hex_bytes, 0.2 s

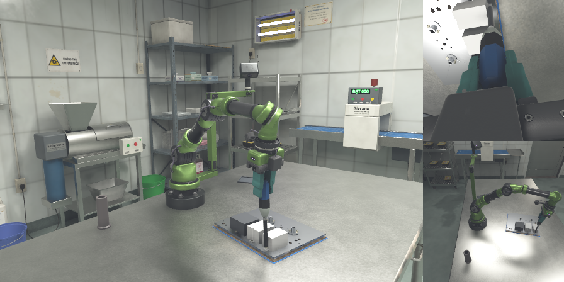R 140 297 859, -4 99 16, -82 6 -57, 30. Camera 1259, 0 18 98, 100 2 0

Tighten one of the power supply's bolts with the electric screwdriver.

80280180A800800800FF7
